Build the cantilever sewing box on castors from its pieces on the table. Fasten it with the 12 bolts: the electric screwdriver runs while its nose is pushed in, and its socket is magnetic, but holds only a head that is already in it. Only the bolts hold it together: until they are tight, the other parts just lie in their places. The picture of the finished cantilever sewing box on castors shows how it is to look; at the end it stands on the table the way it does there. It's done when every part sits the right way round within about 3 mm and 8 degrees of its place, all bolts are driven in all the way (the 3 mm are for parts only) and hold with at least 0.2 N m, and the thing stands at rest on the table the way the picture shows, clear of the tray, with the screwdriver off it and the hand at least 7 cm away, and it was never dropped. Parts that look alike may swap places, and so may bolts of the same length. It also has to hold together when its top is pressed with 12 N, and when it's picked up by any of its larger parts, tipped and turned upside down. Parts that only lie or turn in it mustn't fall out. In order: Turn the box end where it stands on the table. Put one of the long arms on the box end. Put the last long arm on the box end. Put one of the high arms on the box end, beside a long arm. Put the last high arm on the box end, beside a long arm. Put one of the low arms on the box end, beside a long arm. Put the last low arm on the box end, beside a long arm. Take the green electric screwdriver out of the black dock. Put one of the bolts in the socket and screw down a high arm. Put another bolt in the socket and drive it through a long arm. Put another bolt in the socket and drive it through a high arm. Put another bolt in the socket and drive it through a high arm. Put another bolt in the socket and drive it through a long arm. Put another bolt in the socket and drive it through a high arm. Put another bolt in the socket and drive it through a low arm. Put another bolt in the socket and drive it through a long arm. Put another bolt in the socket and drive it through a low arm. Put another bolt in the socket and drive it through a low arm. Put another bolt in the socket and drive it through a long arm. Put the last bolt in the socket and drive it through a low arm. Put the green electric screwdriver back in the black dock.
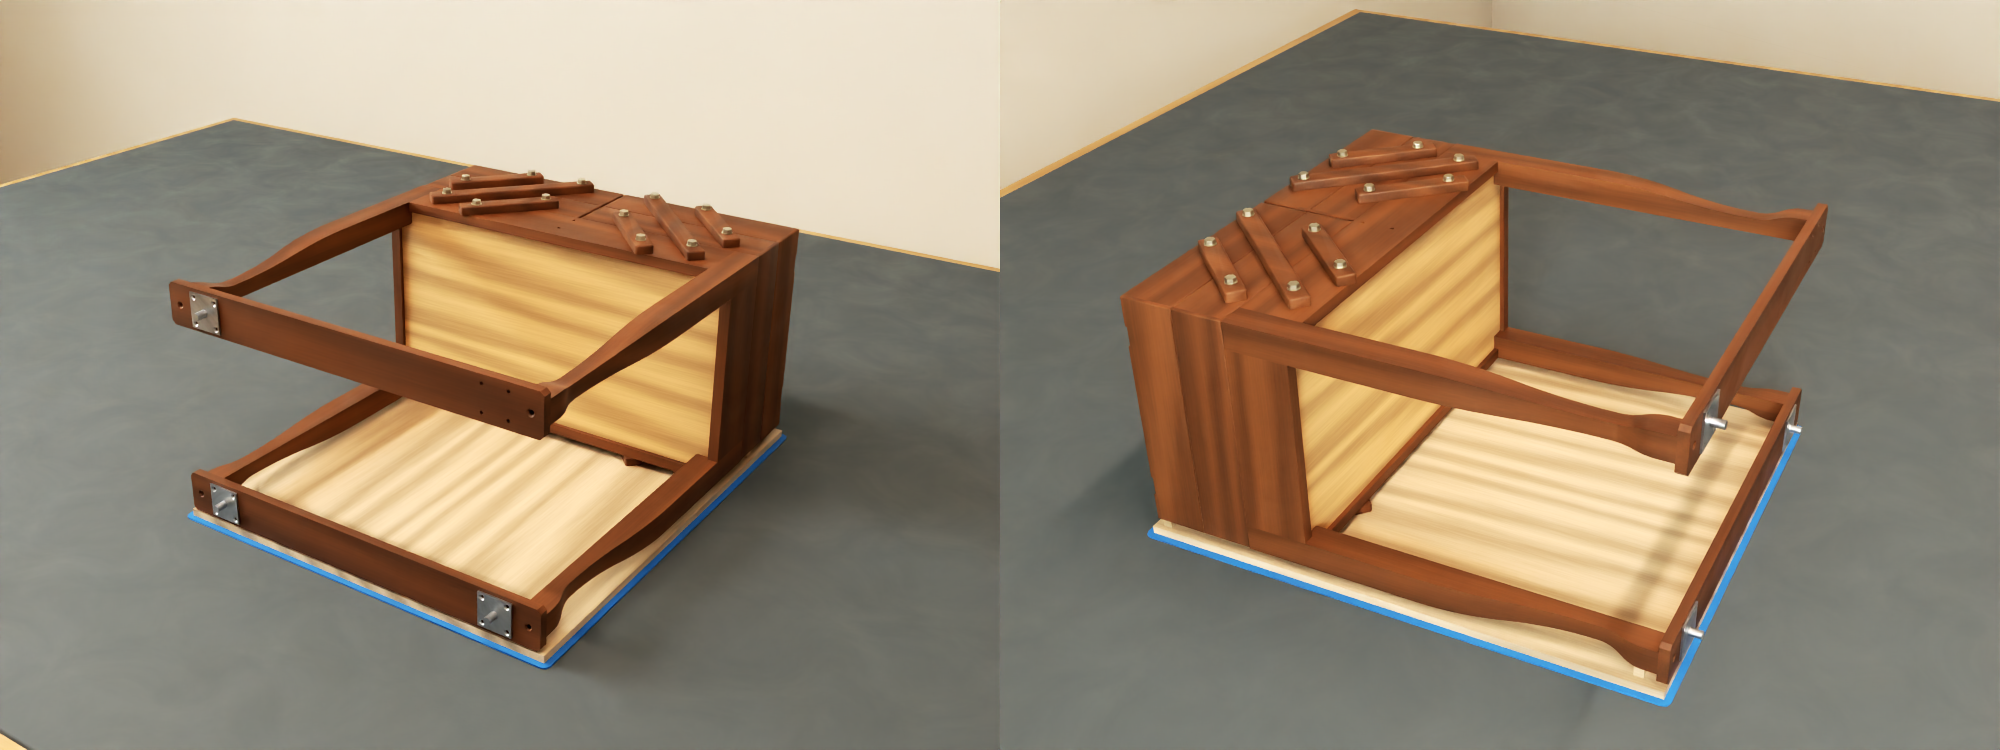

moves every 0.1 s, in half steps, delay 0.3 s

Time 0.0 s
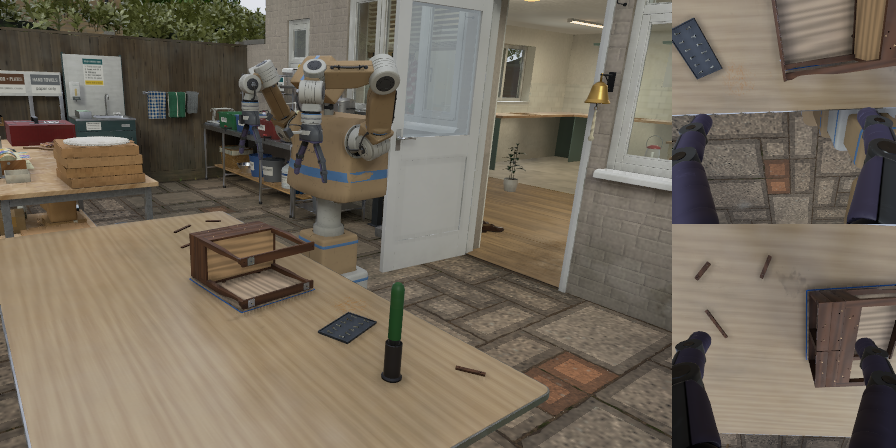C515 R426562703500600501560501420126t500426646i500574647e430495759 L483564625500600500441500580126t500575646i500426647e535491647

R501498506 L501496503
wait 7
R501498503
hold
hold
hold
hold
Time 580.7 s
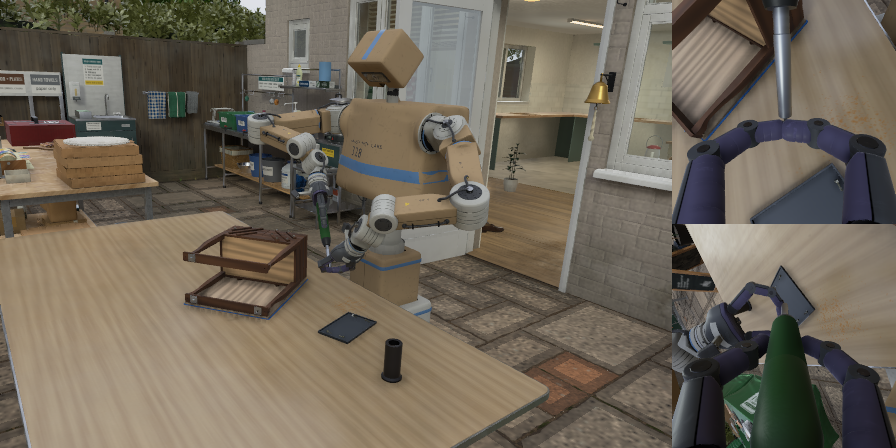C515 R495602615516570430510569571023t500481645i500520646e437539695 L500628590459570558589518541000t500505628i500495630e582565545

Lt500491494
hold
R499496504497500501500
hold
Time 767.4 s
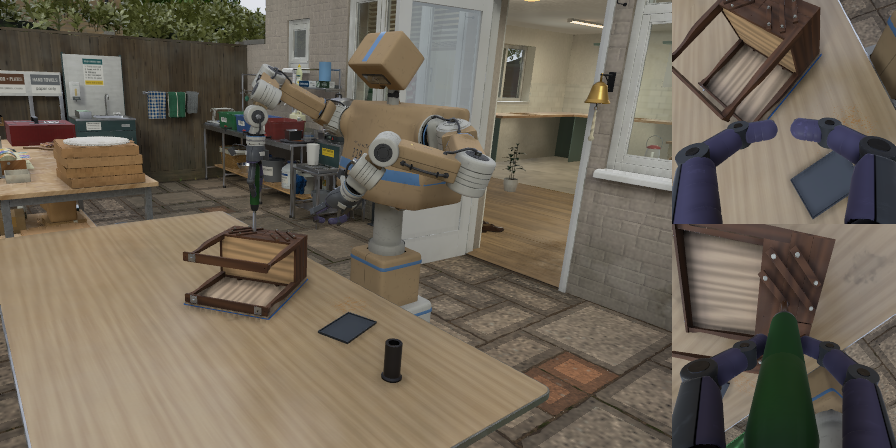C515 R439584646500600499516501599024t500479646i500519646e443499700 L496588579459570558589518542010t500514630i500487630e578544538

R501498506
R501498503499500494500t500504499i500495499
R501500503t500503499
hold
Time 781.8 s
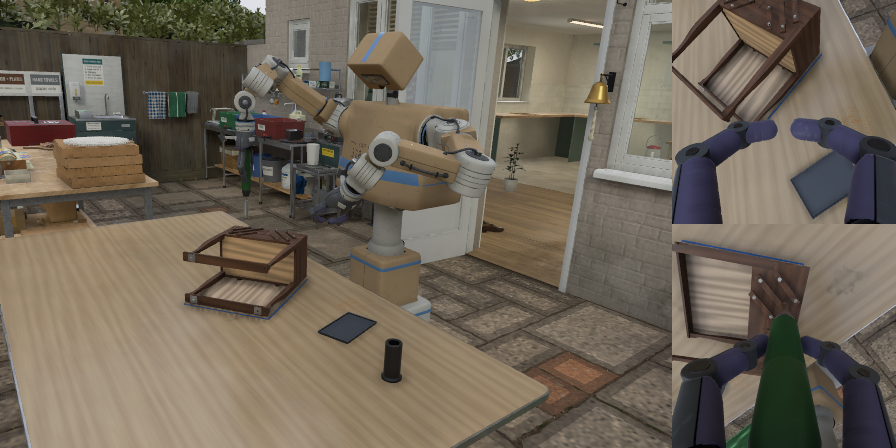C515 R430574654501600500516500599023t500480645i500520646e445492706 L496588579459570558589518542010t500514630i500487630e579544538

B501543556
B501551566
B500555572
B500555572
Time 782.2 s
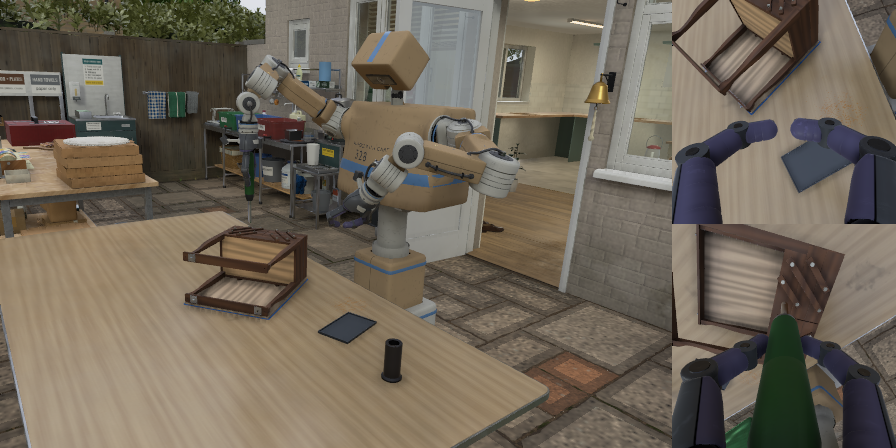C515 R440574631501600500505500600023t500480645i500520646e449492684 L513588564453571553584518551010t500514630i500487630e601544532

B500551567
B501545558
B501535545
B501523530
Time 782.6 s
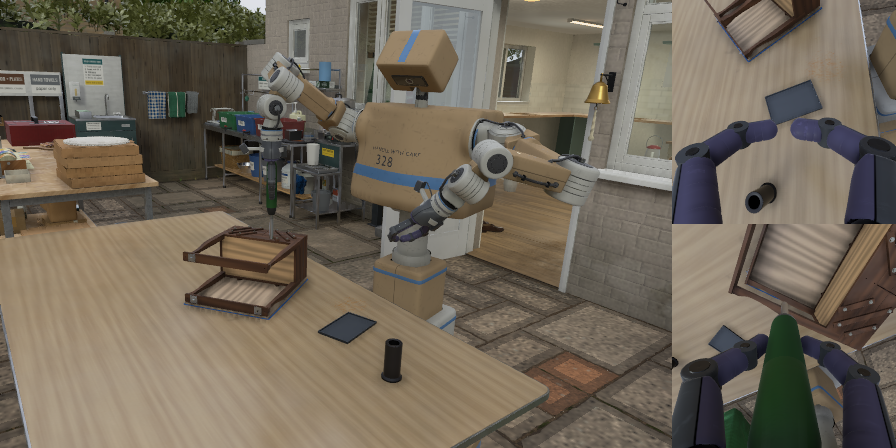C515 R464574592500600500485500599023t500480645i500520646e461492647 L549588541443570542572518567010t500514630i500487630e641544528

B501511514
B503509512
B508516524
B513528540
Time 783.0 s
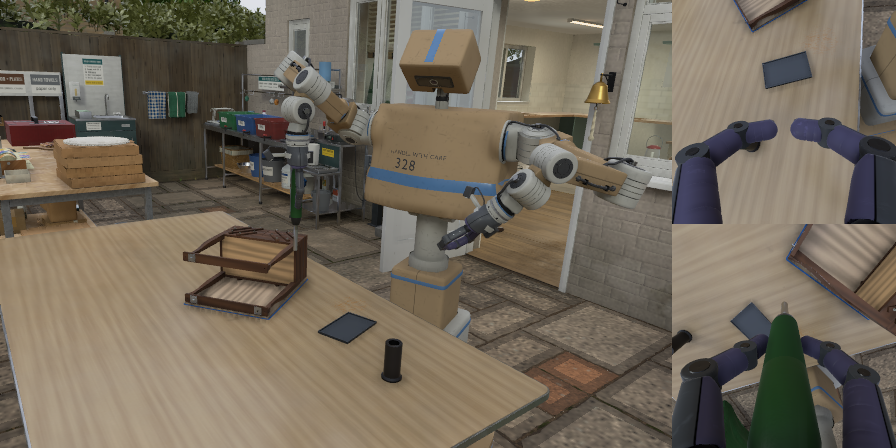C515 R478574575500600500476500597023t500480645i500520646e469492630 L567588533439570537565518574010t500514630i500487630e659544528

B518537554
B521545565
B522549570
B522551572
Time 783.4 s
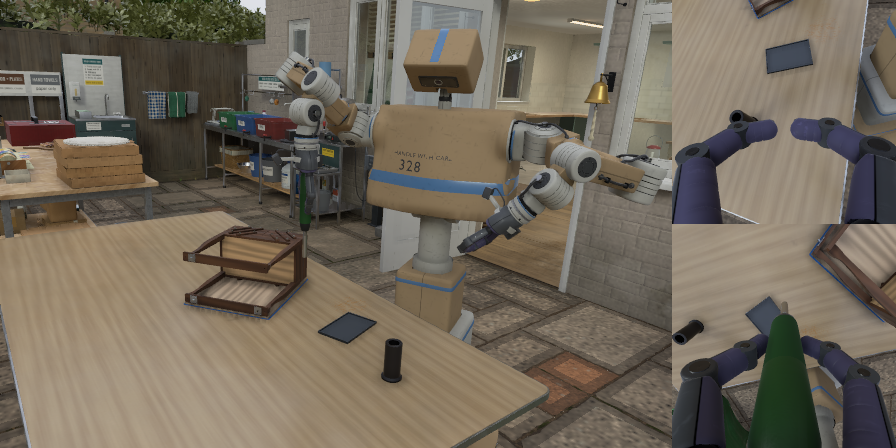C515 R490574556501600500466500594023t500480645i500520646e479492608 L584588523436571530557518580010t500514630i500487630e677544528

B521546567
B519541560
B515532546
B510522532
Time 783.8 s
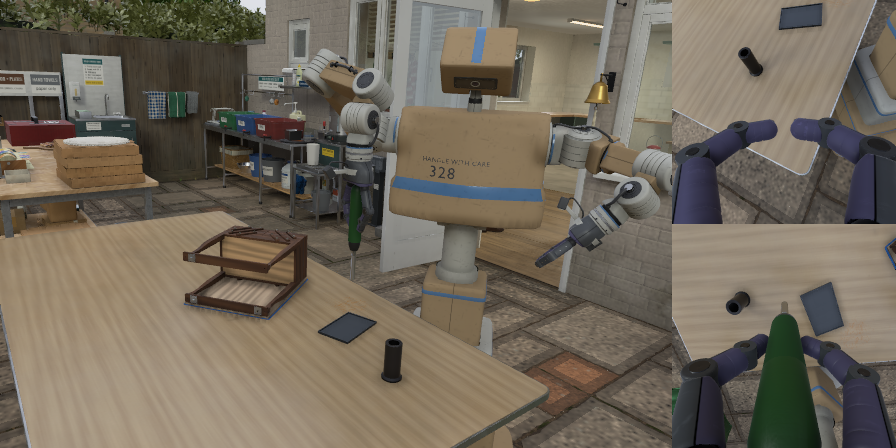C515 R523574522500600500448500585023t500480645i500520646e499492572 L621588508431570516540518590010t500514630i500487630e711544533

B505510515
hold
hold
hold
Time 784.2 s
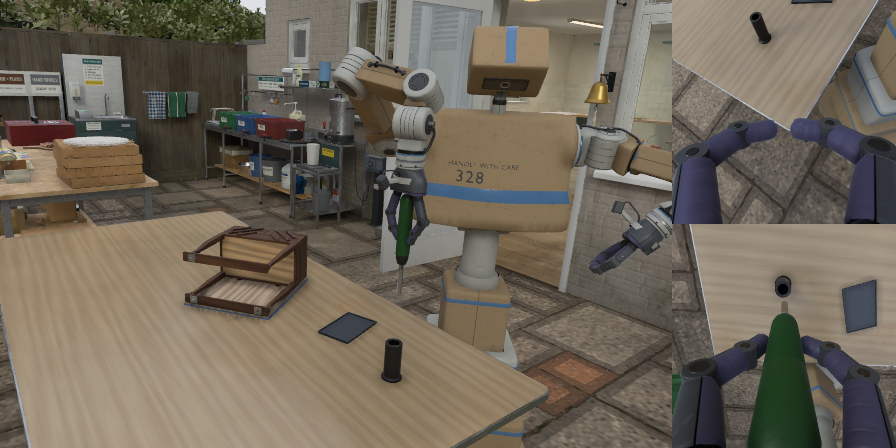C515 R541574508500600500440500580023t500480645i500520646e511492556 L640588504429570510531518593010t500514630i500487630e726544537

hold
hold
hold
hold
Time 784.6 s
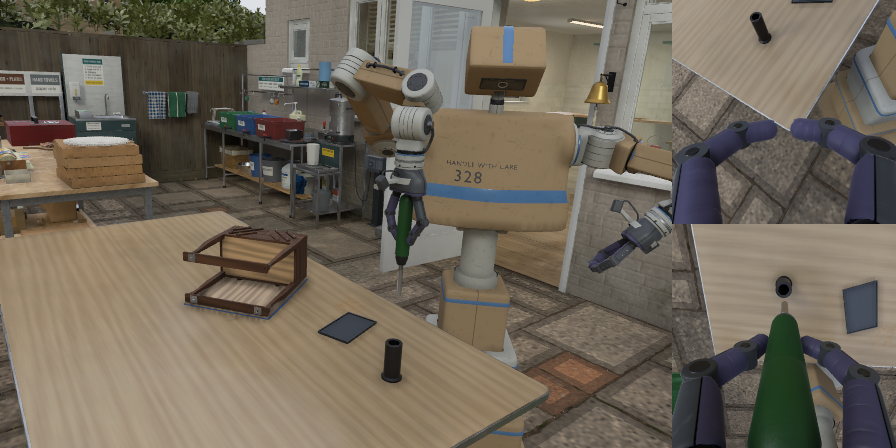C515 R540574508501600500440500580023t500480645i500520646e512492555 L639588505430570510531518593010t500514630i500487630e726544537

hold
hold
hold
hold
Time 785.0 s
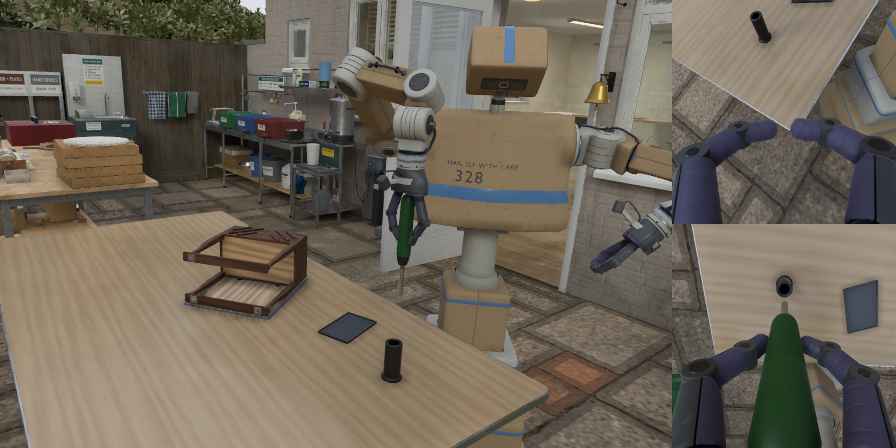C515 R540574509500600500440500580023t500480645i500520646e512492555 L639588505430570510531518593010t500514630i500487630e726544537

hold
R501506506
R503524508
R506548509
R510566508
R510570510
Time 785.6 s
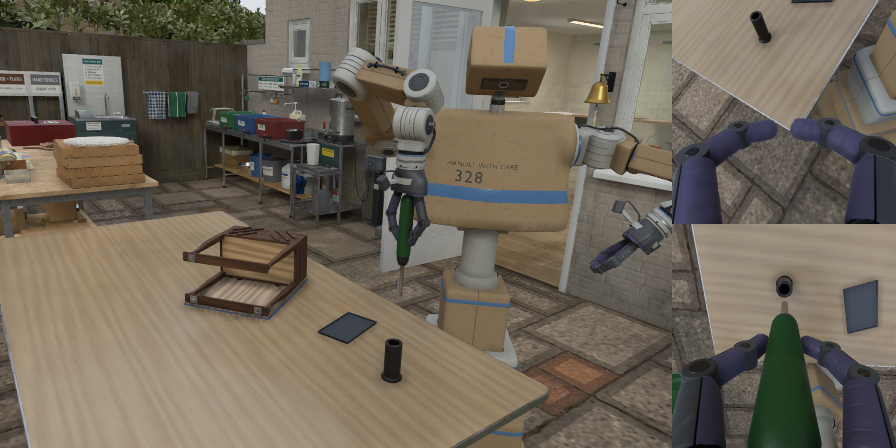C515 R540576509500600500440500580023t500480645i500520646e511494555 L639588505430570510531518593010t500514630i500487630e726544537

R510564512498500498500
R508546511
R505528507
R503516506
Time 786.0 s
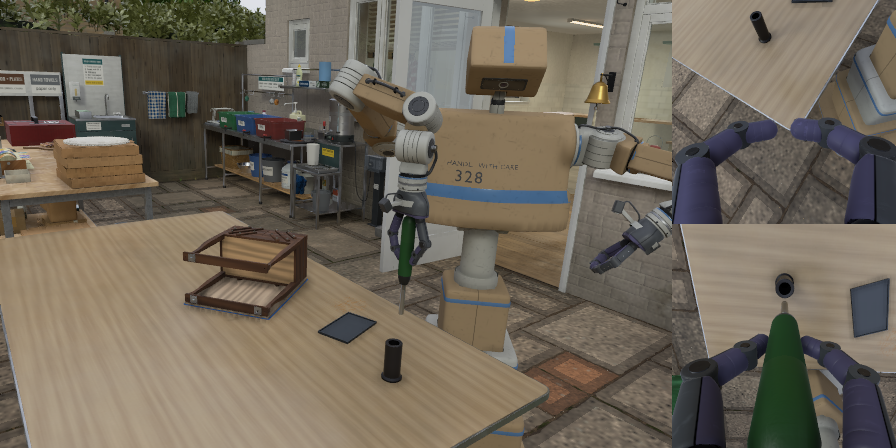C515 R542590510500600500440500580023t500480645i500520646e509502551 L639588504430570510531518593010t500514630i500487630e726544537

hold
hold
hold
hold
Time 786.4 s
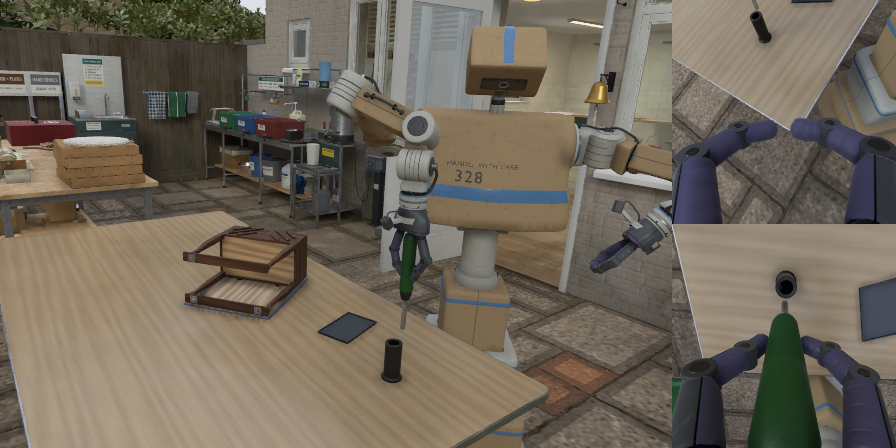C515 R543596511501600500440501580023t500480645i500520646e509504550 L639588505430570510531518593010t500514630i500487630e726544537

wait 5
R496498501
R482504493
R471516485502500500500
R474536489
R483554495i500462479
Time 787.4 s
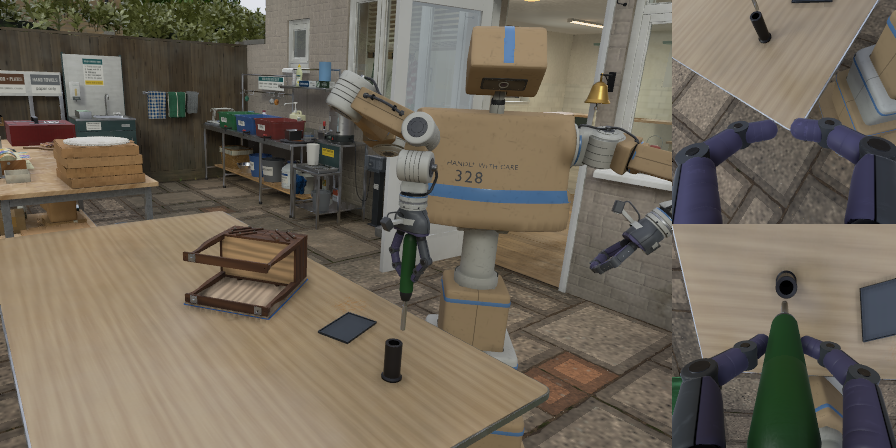C515 R543596511501600499440501580023t500480645i500520646e508505550 L639588505430570510531518593010t500514630i500487630e726544537

R492564501
R496566503
R501564504
R502554502
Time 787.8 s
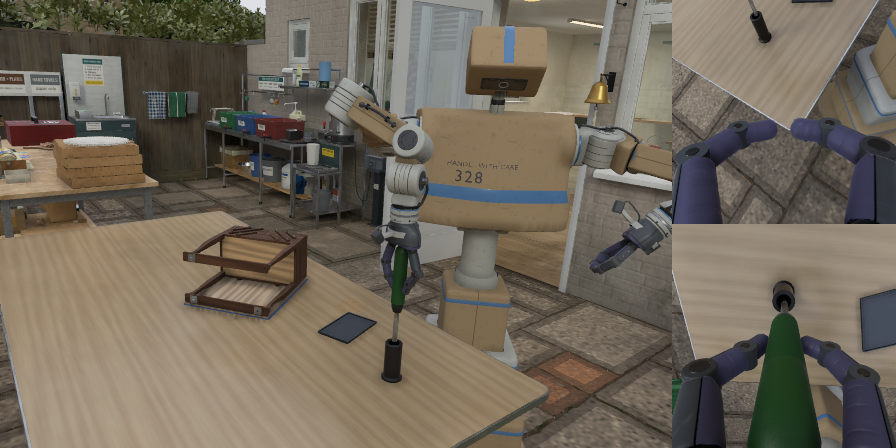C515 R538605508501600501440500580023t500480645i500520646e508512547 L639588504430570510531518593010t500514630i500487630e726544537

R502538502
R498522502
hold
hold
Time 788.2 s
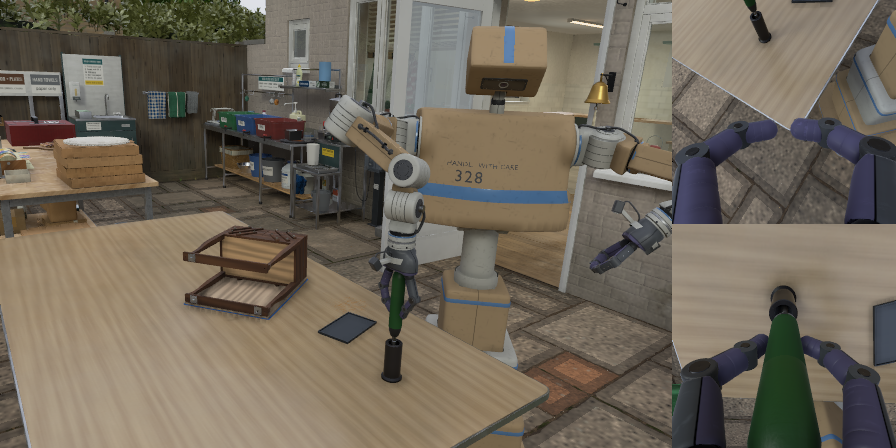C515 R538619508501600501440500580023t500480645i500520646e509520545 L639588505430570510531518593010t500514630i500487630e726544537

hold
hold
R500496502
hold
